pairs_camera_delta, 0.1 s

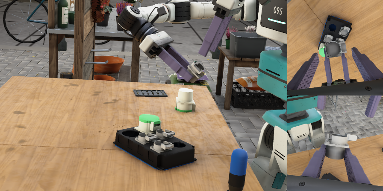R 141 -62 1434, 71 68 -15, -41 23 -88, 42. L 188 -135 1386, -37 84 39, -41 23 -88, 80. Base. Camera 1363, 6 -96 -27

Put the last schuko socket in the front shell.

R: position x=+0 y=+0 z=+0 grip=-10 | L: position x=-2 y=+3 z=+2 | base forward=+0 left=+0 turn_left=+0.0
